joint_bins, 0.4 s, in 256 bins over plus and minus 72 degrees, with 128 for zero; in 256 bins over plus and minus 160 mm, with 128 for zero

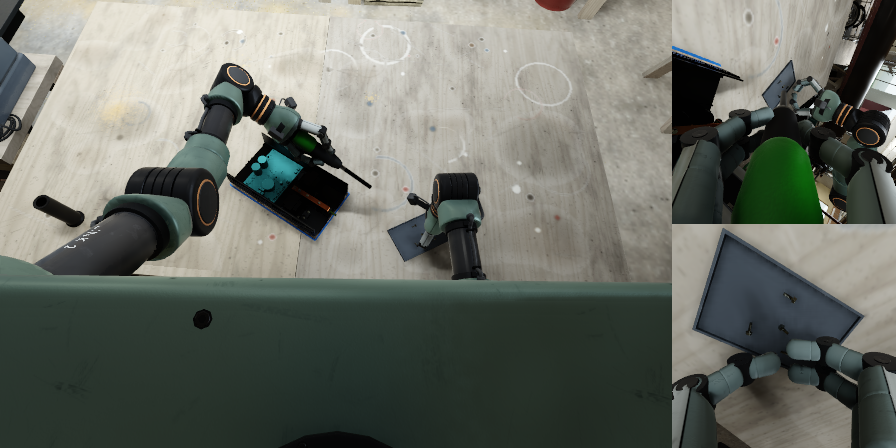R joints -4 -3 91 -7 -87 32, 396 -234 41, 0 -7 -100, 85 -53 4, 5, tips 0 -12 130, 12 10 130, -12 10 130. L joints 39 -2 37 52 -97 81, 534 36 185, -29 -79 -54, 3 -57 82, 20, tips 0 19 144, 12 -17 146, -12 -19 146. Torso joints 855. Base. Camera 112 7 830, 36 0 -93, 1 -100 0

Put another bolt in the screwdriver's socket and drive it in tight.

129 127 127 127 128 128 10 128 128 128 128 128 128 128 128 128 129 129 126 128 128 127 10 128 128 128 128 128 128 128 128 128 128 128 127 128
